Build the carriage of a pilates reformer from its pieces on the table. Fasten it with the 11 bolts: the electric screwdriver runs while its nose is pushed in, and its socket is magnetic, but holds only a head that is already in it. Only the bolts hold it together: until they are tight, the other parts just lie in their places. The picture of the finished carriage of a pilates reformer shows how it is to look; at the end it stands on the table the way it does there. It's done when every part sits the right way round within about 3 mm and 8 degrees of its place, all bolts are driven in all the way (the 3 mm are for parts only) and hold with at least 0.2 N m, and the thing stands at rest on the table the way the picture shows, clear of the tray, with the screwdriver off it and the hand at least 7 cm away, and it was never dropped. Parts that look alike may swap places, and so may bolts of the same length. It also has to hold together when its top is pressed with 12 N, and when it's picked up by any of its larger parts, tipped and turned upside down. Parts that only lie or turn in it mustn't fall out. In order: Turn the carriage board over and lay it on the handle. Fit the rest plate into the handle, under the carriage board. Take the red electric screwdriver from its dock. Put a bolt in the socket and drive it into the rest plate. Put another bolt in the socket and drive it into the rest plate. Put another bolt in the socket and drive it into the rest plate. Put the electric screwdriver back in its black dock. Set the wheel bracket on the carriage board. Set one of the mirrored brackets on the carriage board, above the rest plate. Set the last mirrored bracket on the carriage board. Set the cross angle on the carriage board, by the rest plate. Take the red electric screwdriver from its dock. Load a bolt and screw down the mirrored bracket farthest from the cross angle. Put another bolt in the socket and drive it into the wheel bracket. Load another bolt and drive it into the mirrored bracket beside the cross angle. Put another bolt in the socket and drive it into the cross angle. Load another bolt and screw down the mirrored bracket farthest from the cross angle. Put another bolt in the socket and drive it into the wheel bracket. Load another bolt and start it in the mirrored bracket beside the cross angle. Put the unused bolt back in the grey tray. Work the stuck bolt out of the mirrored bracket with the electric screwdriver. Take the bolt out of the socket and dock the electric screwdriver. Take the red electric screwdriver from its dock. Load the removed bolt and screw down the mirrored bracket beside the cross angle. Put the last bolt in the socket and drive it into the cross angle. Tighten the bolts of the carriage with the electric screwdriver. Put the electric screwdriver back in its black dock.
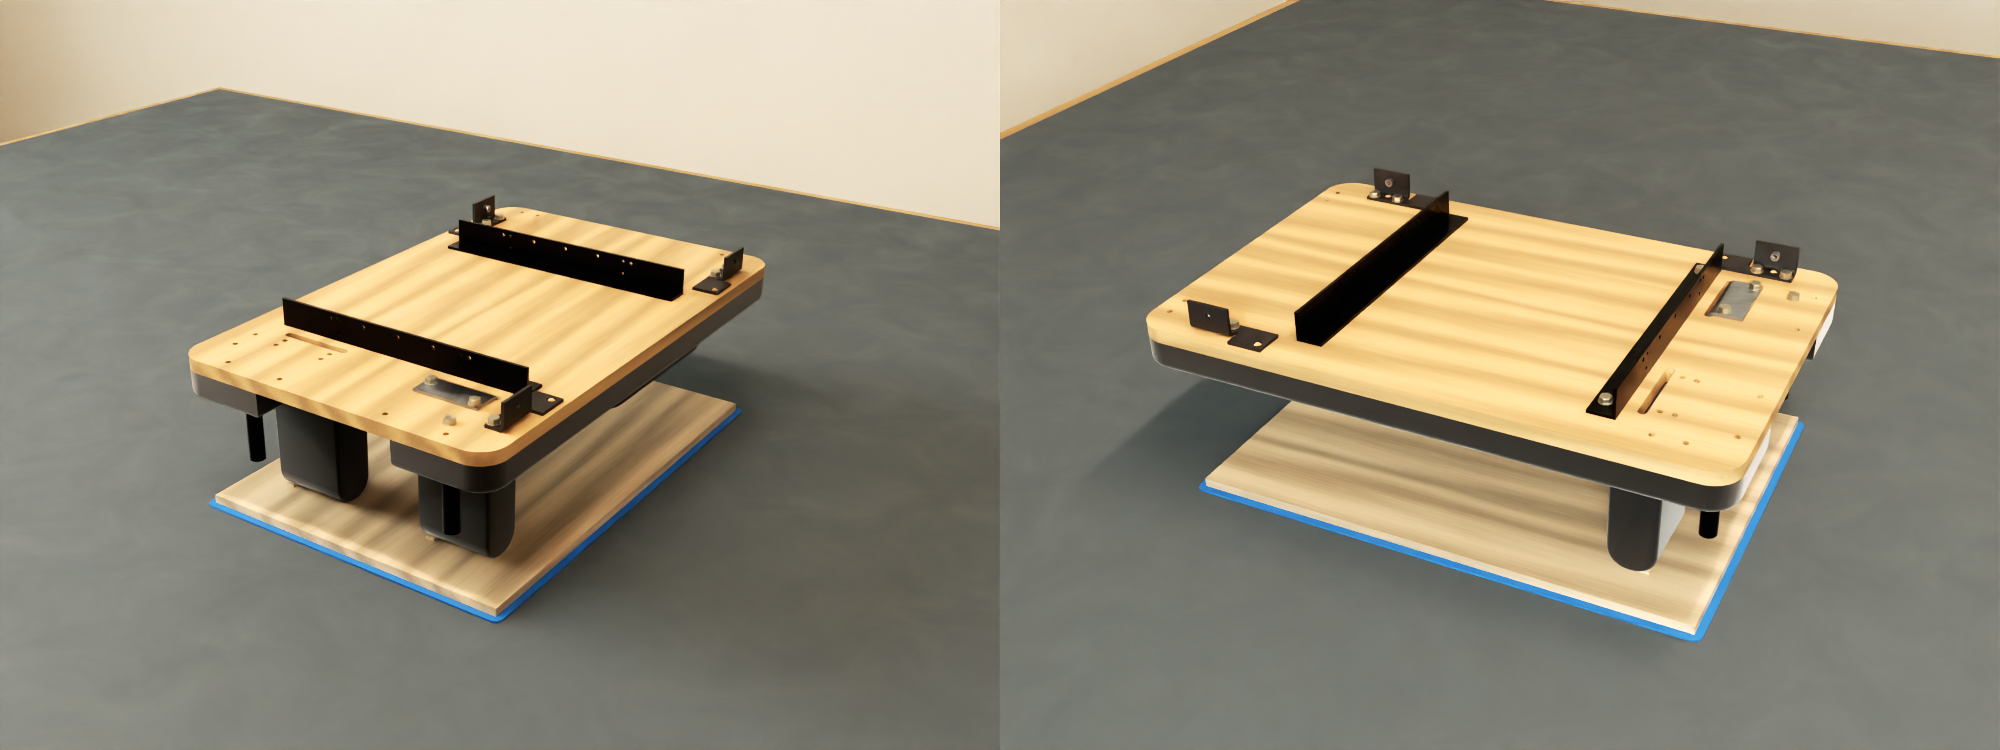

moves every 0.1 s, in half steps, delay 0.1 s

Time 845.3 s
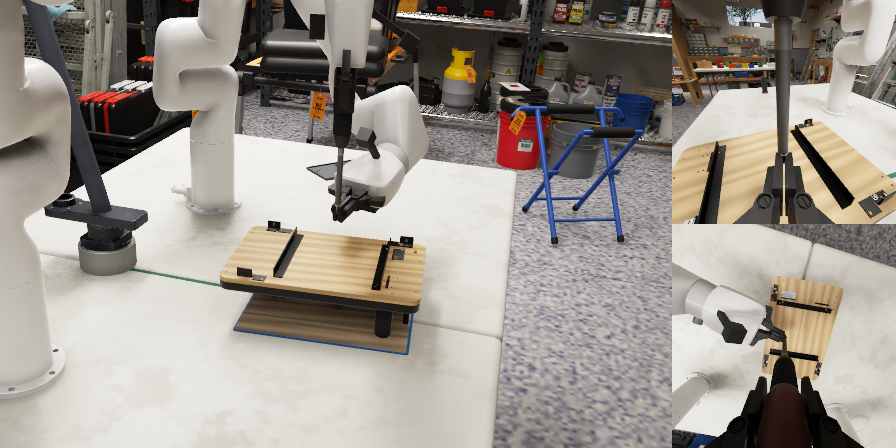C524 R505565513501600500500500400034e415514457 L507613517451519415413499550002e464524578

L503500502
hold
hold
hold
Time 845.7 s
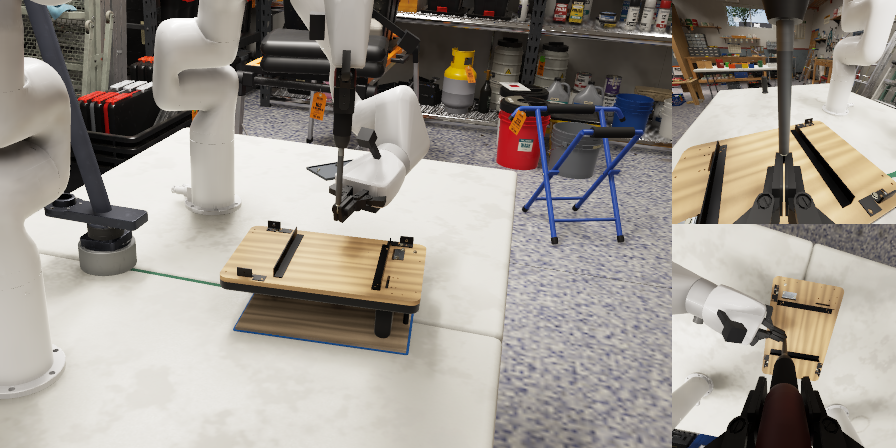C524 R505565513501600501500501400034e414514457 L507613517451519415413499550002e464525577

L499498502
R498500499500514500500
R501500498500530500500
R501500498500542500500
R500500500499546502500
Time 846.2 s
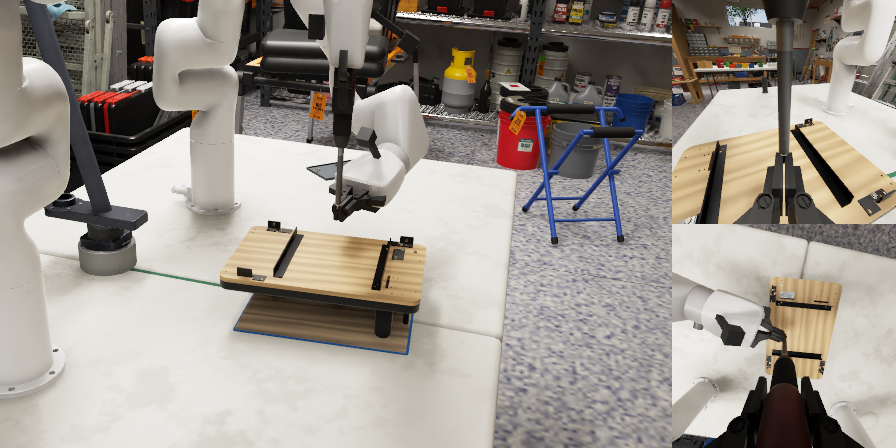C524 R504565513501600501486501401034e414514457 L507613517451519415413499549002e463525577

R498500499497548501500
R500500500498548499500
R501500498500546500500
R501500498499548502500
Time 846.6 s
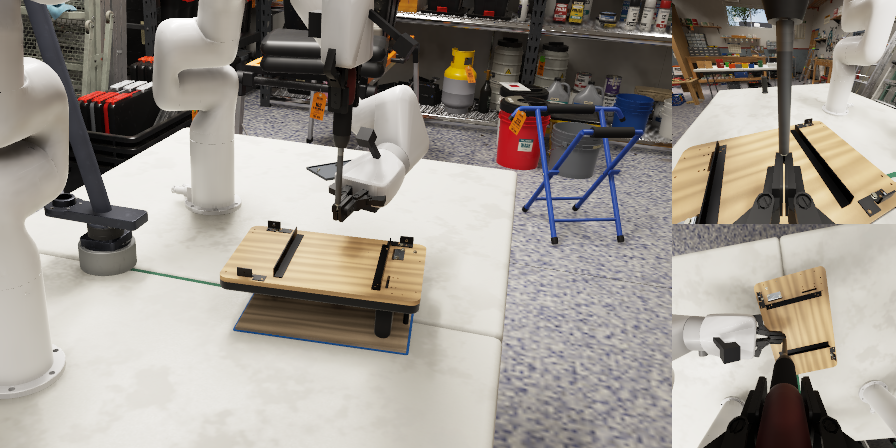C524 R504565514501600501452501412034e414514457 L507613517451519415413499549002e463525577

R498500499499548502500
R498500499498546499500
R500498500498544499500
R501498498499542502500
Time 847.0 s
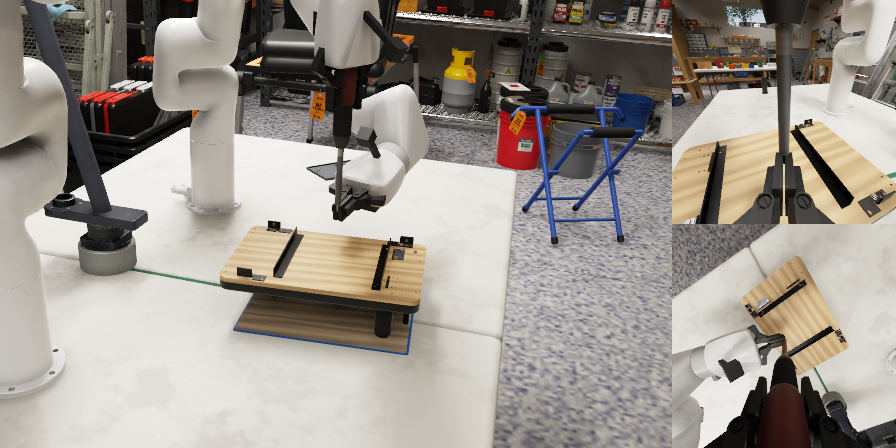C524 R504566514501600500425501434034e414514457 L507612517451519415413499550002e463525577

R501498498499540502500
R498498499499534502500
R497498501497522501500
hold
